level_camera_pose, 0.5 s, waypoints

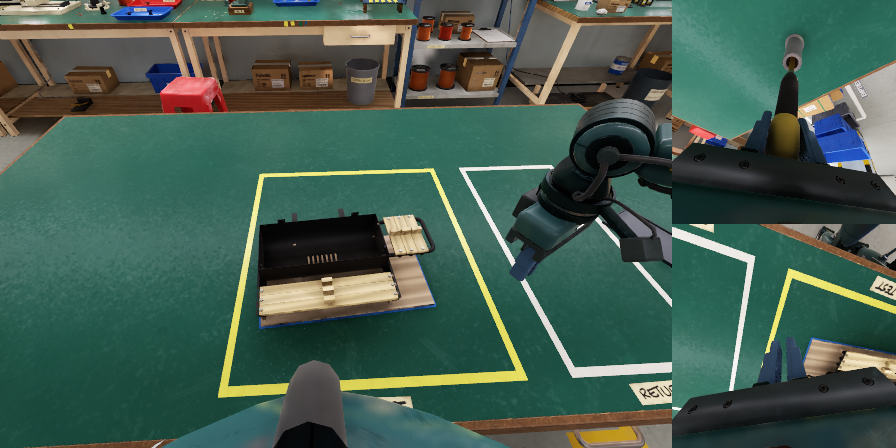R 270 376 284, -1 100 -1, -84 -1 -55, 9. L -687 287 301, -28 89 35, -78 1 -63, 35. Base. Camera 522, 0 71 71, 100 0 0
R567594321499600499416499445009 L328572325472589535422501437035 B500500500

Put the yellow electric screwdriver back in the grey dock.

L328581325472589535422501437000
